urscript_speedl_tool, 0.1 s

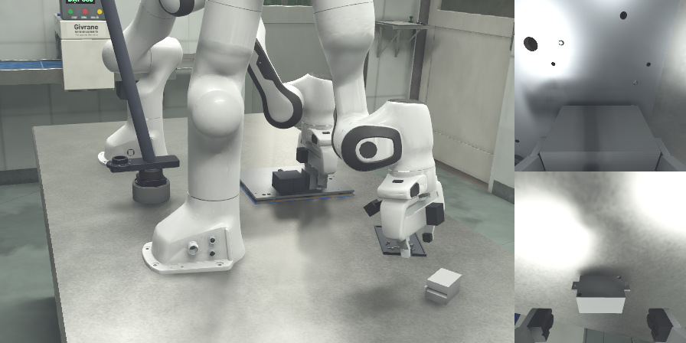R 334 500 1062, 16 98 -14, 64 0 76, 80. L 180 542 1575, 1 100 0, 30 0 -95, 66. Camera 591, 1 32 95, 100 -3 0

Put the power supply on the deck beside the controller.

speedl(in_tool([-0.021, -0.004, 0.012, 0.00, 0.09, 0.52]), a=5) # right
rq_move(76) # right
speedl(in_tool([-0.005, 0.000, 0.008, 0.00, 0.00, 0.00]), a=5) # left
rq_move(78) # left
